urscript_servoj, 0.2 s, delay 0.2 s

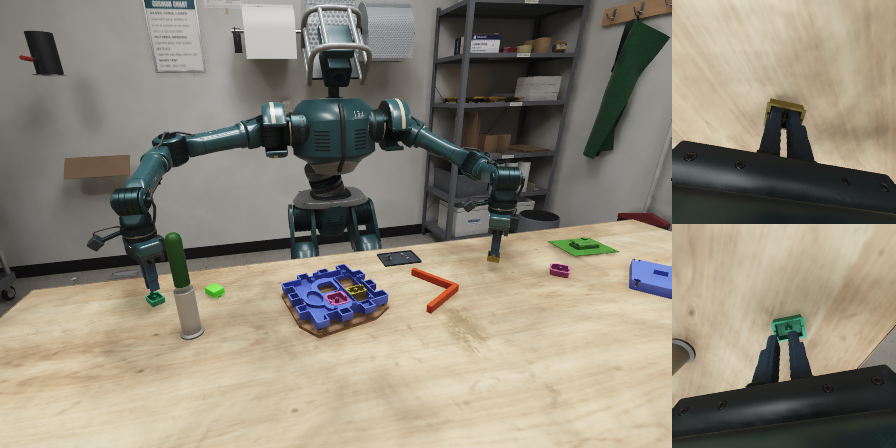R joints 73 73 -86 70 -91 76 52, 448 -551 54, 0 0 -100, -82 -58 0, 13. L joints 51 47 -48 83 63 -97 76, 509 339 51, 0 0 -100, -78 62 0, 9. Torso joints 349. Base. Camera 1241 -264 466, -92 20 -35, 22 98 -2
servoj([1.2657, 1.2683, -1.4957, 1.2258, -1.5798, 1.3340, 0.9091]) # right
rq_move(226) # right
servoj([0.8860, 0.8263, -0.8437, 1.4503, 1.1045, -1.6860, 1.3244]) # left
rq_move(235) # left
set_torso([0.349])
set_base([0.000, 0.000, 0.0000])

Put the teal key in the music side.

servoj([1.2643, 1.2675, -1.4961, 1.2244, -1.5794, 1.3322, 0.9084]) # right
servoj([0.9818, 0.7897, -0.8359, 1.5433, 1.1444, -1.8267, 1.3869]) # left
rq_move(254) # left
set_base([0.000, 0.000, -0.0002])
